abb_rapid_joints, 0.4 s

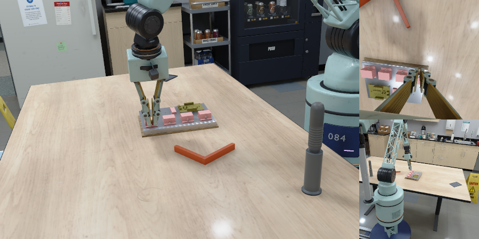R joints 49 37 111 -22 36 114, 441 -578 63, -17 -13 -98, 58 -82 1, 6. Torso joints 5. Base. Camera 1488 57 550, -83 -42 -38, -43 90 -6
MoveAbsJ [48.7,36.8,110.9,-21.6,35.8,114.2], vmax, fine, tool0;
g_MoveTo 5.7;
Set_torso [5.4];
Set_base [0.0,0.0,0.0];

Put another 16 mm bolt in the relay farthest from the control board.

MoveAbsJ [48.7,37.0,111.1,-22.0,35.4,114.6], vmax, fine, tool0;
g_MoveTo 0.1;
Set_base [0.1,0.0,0.0];
